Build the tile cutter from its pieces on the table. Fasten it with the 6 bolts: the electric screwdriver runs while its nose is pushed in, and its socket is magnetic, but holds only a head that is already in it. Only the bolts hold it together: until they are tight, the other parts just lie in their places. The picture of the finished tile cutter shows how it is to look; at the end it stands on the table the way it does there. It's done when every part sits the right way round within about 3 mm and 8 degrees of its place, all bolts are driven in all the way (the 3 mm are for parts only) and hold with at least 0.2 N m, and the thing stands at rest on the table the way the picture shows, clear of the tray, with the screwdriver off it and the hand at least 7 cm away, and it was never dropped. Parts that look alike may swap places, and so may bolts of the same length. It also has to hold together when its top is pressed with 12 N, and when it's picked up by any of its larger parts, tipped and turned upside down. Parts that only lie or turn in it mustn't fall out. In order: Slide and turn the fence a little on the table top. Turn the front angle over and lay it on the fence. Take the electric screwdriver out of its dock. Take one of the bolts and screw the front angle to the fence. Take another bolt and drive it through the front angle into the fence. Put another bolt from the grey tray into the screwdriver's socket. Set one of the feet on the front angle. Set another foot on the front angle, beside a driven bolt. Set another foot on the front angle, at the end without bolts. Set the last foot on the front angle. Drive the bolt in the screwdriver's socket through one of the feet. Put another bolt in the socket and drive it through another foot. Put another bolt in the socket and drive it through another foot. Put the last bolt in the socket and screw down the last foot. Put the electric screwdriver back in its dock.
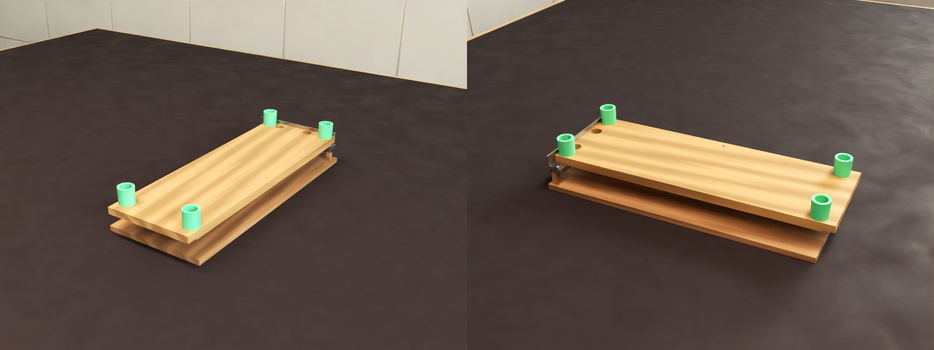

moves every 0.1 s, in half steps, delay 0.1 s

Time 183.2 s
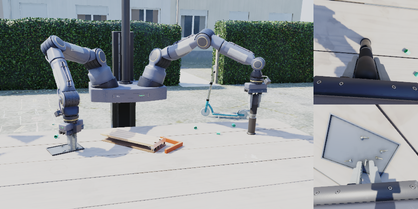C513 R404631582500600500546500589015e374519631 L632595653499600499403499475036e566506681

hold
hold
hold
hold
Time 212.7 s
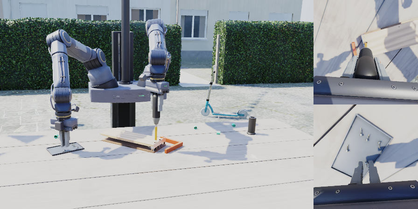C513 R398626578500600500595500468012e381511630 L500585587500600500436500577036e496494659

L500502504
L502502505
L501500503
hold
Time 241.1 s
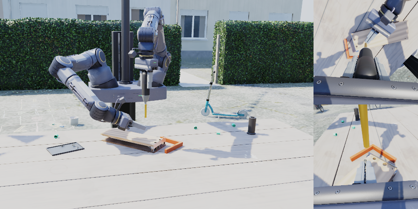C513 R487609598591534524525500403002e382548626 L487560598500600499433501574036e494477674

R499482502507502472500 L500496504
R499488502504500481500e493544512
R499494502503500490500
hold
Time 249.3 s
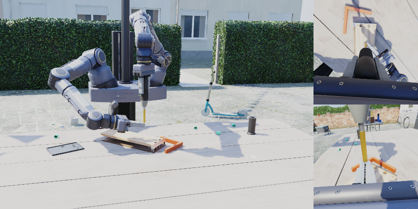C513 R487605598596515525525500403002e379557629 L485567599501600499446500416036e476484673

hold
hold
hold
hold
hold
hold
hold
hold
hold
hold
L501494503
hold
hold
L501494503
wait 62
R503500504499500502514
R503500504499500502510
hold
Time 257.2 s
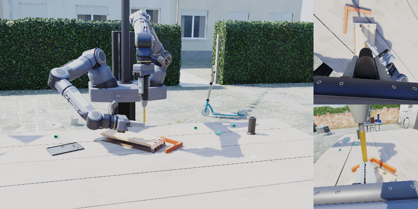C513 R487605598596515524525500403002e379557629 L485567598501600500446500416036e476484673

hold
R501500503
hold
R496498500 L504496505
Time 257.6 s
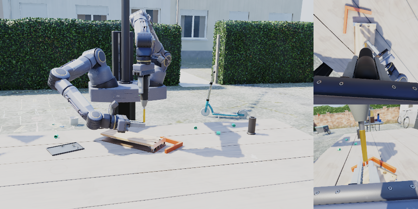C513 R487606598596515524525500403012e379557628 L485566598501600500446500416036e476484673

R484496496 L508496502
R468492491 L519506499
R452490487502500501500 L534522496
R444496489509502509500 L547538494
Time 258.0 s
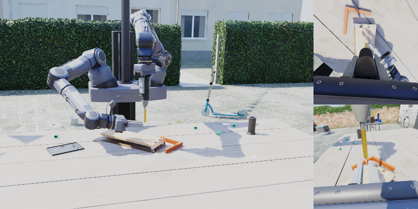C513 R481605597596515524525500403012e376555629 L488568598501600500446500416036e478484672

R443504495520506522500 L557546493
R446510502527508534500 L558544496
R452516503530510537500 L553536500
R454518504530512537500 L542526503
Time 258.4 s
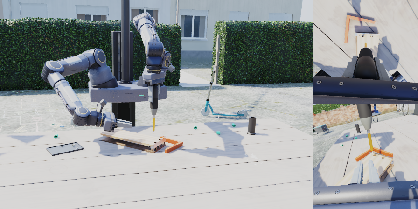C513 R469606596593529523518520404012e371543630 L500578596501600500446500416036e484488666

R452518503528514536500 L528514504
R452516500527518538500 L514504503
R452514503527518538500
R451512502525520537500
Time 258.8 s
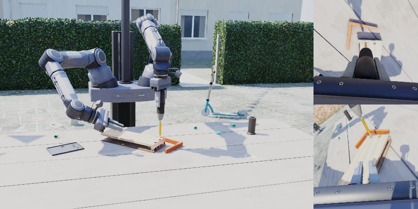C513 R458611596585548521497544410012e371529630 L505582596501600500446500416036e486489665

R452512500523522536500
R452514500523524536500
R451514502521526537500
R450514504521528537500e520454505
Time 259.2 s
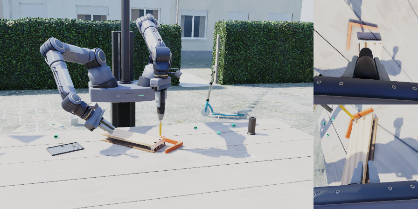C513 R447614596573566518469556423012e375517631 L505582596501600500446500416036e486489665

R450516504519528536500
R451516502517530535500
R453514501515532534500
R453512501514534533500
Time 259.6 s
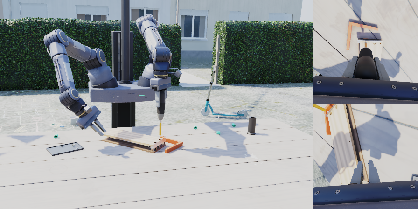C513 R436618596557581514439554442012e381508632 L505582596501600500446500416036e486489665

R452512500512534532500
R451514502511534534500
R449514501509536533500
R452512500507538532500
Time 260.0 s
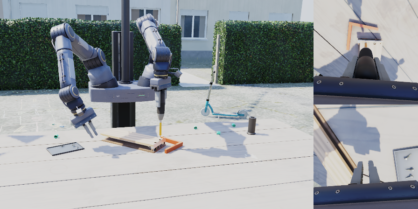C513 R425621596540591509415540467012e389501632 L505582596501600500446500416036e486489665

R452512500505538532500
R452512500503538531500e574486498
R449512501501538531500e584494497
R449512501498538529500e586500498
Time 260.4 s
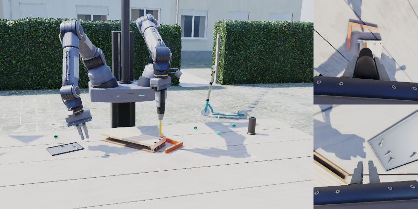C513 R414624596520598505402520496012e404498632 L505582596501600500446500416036e486489665

R452510500496536528500e582506500
R462504499496530523500e571510501
R475500500497520514500
R486500501498510508500e530510501
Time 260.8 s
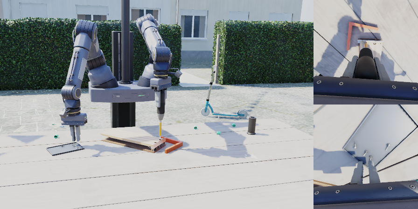C513 R404626596503600500402503520012e417499632 L505582596501600500446500416036e486489665

hold
hold
hold
R501498503500500500500
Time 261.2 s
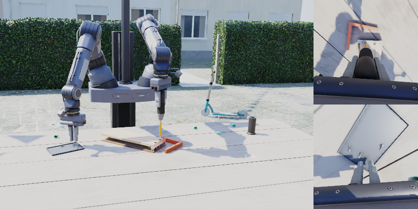C513 R403627596500600500403500523012e419499632 L505582596501600500446500416036e486489665

hold
hold
hold
hold
hold
R501498503
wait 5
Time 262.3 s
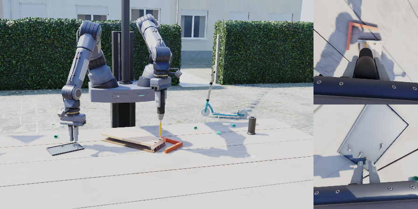C513 R403627596500600500403500523012e419499632 L505582596501600500446500416036e486489665

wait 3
L501498503
L501500503
L501504503
L501508503
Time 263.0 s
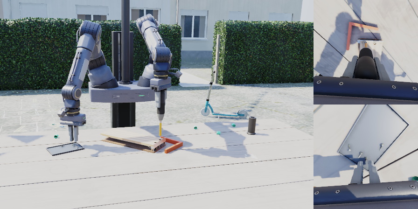C513 R403627596500600500403500523012e419499632 L505583596501600500446500416036e486490665

L499510502
L499508502
L501506503
L502504505e494508494
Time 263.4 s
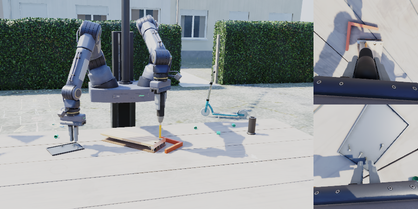C513 R403627596500600500403500523012e419499632 L505585596501600500446500416036e486491664

L500502504
L498500503
L500500504
hold
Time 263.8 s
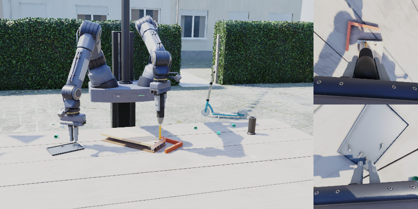C513 R403627596500600500403500523012e419499632 L504586596501600500446500416036e484492664

L501496503
hold
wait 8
L501500503
L501506503
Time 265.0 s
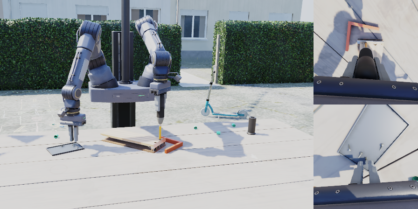C513 R403627596500600500403500523012e419499632 L504587596501600500446500416036e484492664

L501510503
L501510503
L501512503
hold
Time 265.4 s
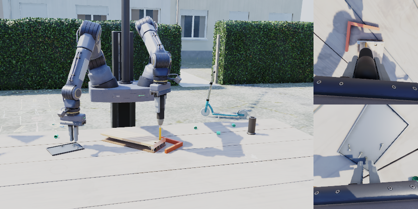C513 R403627596500600500403500523012e419499632 L504589596501600500446500416036e484493663

hold
hold
hold
hold
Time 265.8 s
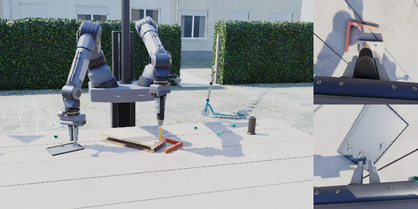C513 R403627596500600500403500523012e419499632 L504589596501600500446500416036e485493663

Le523496497
L501508503
L501508503
L501508503
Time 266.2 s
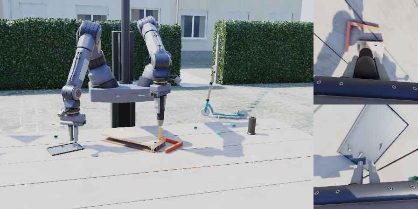C513 R403627596500600500403500523012e419499632 L504589596501600500447500416036e487492663

hold
L501508503
L501510503499500502500
hold
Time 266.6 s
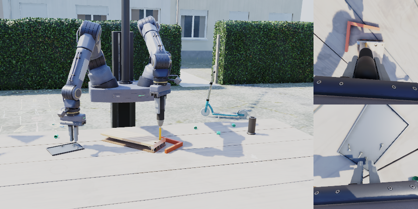C513 R403627596500600500403500523012e419499632 L505589596501600500447500415036e487492663

hold
hold
hold
hold
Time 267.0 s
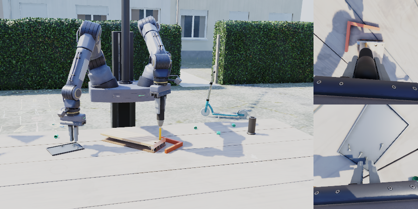C513 R403627596500600500403500523012e419500632 L505589596501600500447500415036e487492662

hold
hold
hold
L501508503
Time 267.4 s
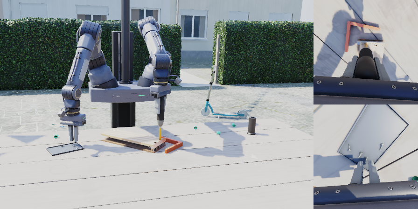C513 R403627596500600500403500523012e419499632 L505590596501600500447500415036e487492662

hold
L501510503
hold
hold
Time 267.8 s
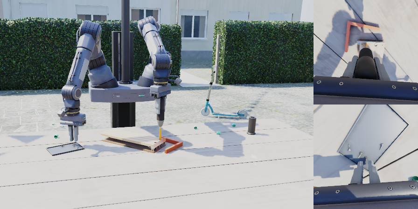C513 R403627596500600500403500523012e419499632 L505590596501600500447500415036e488492662

hold
hold
hold
hold
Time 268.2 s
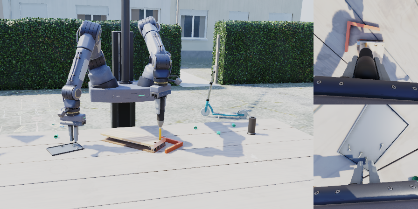C513 R403627596500600500403500523012e419500632 L505590596501600500447500415036e488492662

hold
hold
L498508503
hold
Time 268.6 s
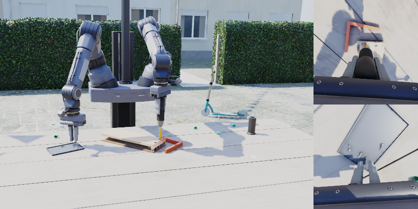C513 R403627596500600500403500523012e419499632 L505590596501600500447500415036e487492662

L499508502
L501510503
hold
hold
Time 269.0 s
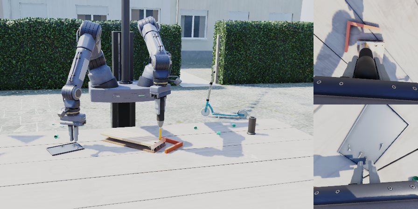C513 R403626596500600500403500523012e419499632 L505590596501600500447500415036e487493662

hold
hold
hold
hold
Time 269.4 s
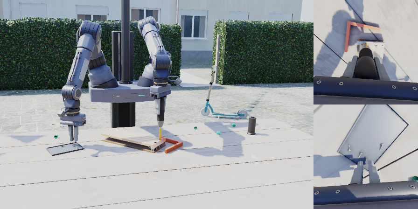C513 R403627596500600500403500523012e419499632 L505590596501600500447500415036e487493662

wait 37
R501502503
R501510503
R499516502e509518491
R499516502
R500514504
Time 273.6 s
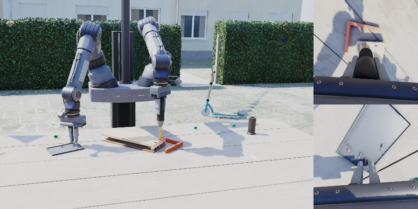C513 R403629596500600500403500523012e420502630 L505590596501600500447500415036e487492662

R500510504e511514497
R502504505
R503502504e514508499
hold
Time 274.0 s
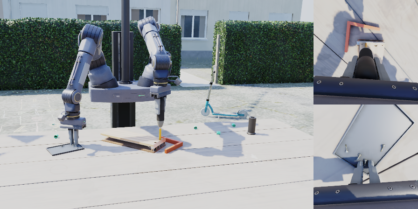C513 R403631597500600500403501523012e422504630 L505590596501600500447500415036e487492662

R501502503e513508498
hold
hold
hold
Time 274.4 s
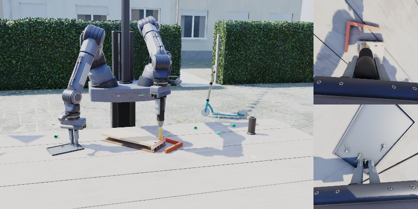C513 R403632597500600500403501523011e424505630 L505590596501600500447500415036e487492662

R499500502500500500488
hold
hold
hold
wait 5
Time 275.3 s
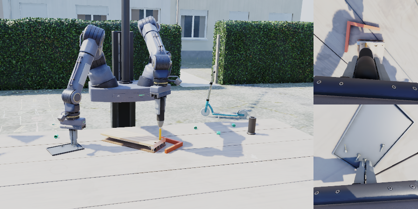C513 R402632597500600500403501523002e424505630 L505590596501600500447500415036e487492662

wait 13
R502500501
hold
hold
hold
hold
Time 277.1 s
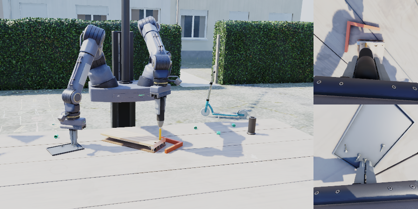C513 R403632597500600500403500523002e424505630 L505590596501600500447500415036e487492662

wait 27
R502498501
R501488503
R501476503500498500500e515488511
R503458502502488497500
R512446500504476493500e502468517
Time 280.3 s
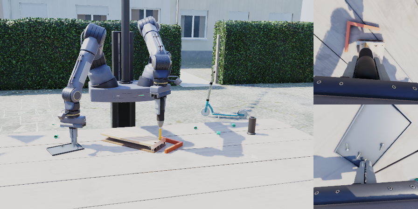C513 R403627597501600500402501519002e425501632 L505590596501600500447500415036e487493662

R519450499506462490500
R529462498506450485500
R539474499505448480500
R549480502503448479500
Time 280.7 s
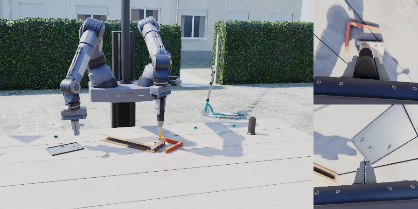C513 R409618596512599506402512485002e421495634 L505590596501600500447500415036e488492662

R559488506502446480500
R570492507500446479500e477500496
R574492512499448477500
R575490514496448475500
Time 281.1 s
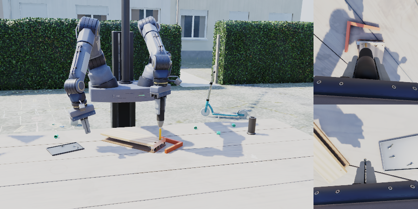C513 R424616597523596513419527447002e416495634 L505590596501600500447500415036e488492662

R574492512494450474500
R572492511494450474500
R574492512492448473500
R573492513490452474500
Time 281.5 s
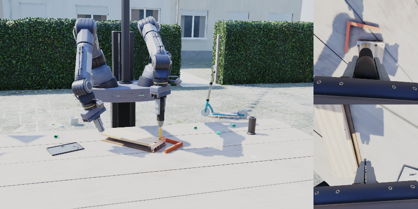C513 R440614599535592520452535420002e413496633 L505590596501600500447500415036e487492662

R575490514489452471500
R576490511487452470500
R576490508485452469500
R578490512485454469500
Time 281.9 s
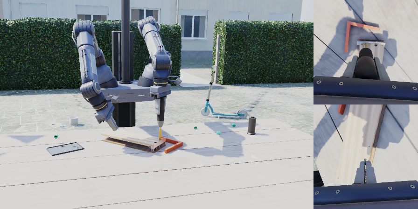C513 R456612601546585526493532406002e412500630 L505590596501600500447500415036e487492662

R584494513484456468500
R592500515482458467500
R593506518481460469500
R594512521481462469500
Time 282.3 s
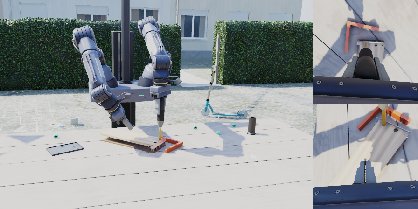C513 R476613604556577532531516406002e414508627 L505590596501600500447500415036e487492662

R587518517483470472500
R577526514485476478500
R546532508491486488500
R516532504
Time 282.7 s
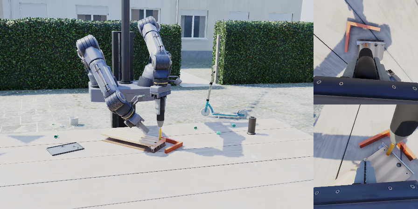C513 R492618606561571535549500413002e419519624 L505590596501600500447500416036e487492662

R501524503
R501514503
R501506503500500500500
hold
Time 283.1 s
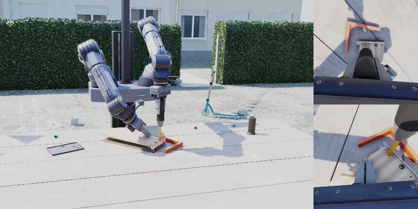C513 R492621606562571535549500413002e419522624 L505590596501600500447500415036e487492662

hold
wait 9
L498502503
L500494504
L500478504
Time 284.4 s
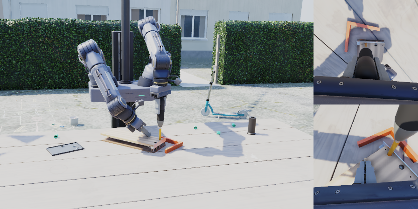C513 R492621606562570535549500413002e419522623 L505589596501600500447500415036e487492663

L503462504
R499496502 L501440503
R498484503 L500432504
R498470503503500495500 L495428509
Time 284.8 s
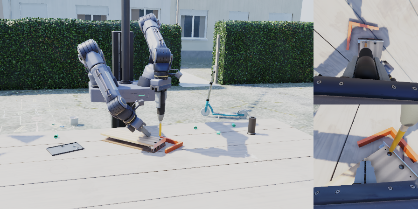C513 R492620606562571535549500413002e419520624 L505579596500600500446500416036e488487666

R500462504507500488500 L490428513
R498464503512500479500 L476434519
R498474503516500475500 L456446526
R499480502519500470500 L446458531e466480531
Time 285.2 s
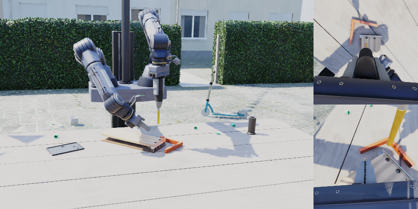C513 R492613606570559540549500413002e412523623 L499565600500600499447500416036e486479673

R500480500518500469500 L451466530
R497480501518500469500 L461474524
R497480501518500469500 L478482515
R498482499518502471500 L490490510
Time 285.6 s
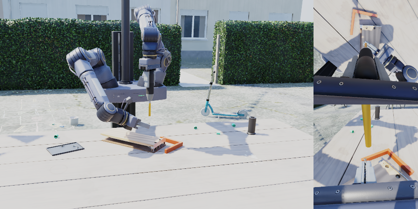C513 R491609606582535546549499413002e405534621 L491560605501600499446500416036e481476679

R497482498516500475500
R497484501512500479500
R498490503508500486500
R498496503505500491500
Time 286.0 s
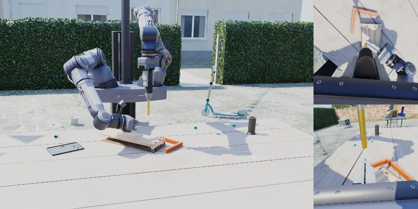C513 R490606606586517548549500413002e403543621 L490560606500600500447500416036e481476680

R501498503
hold
hold
hold
hold
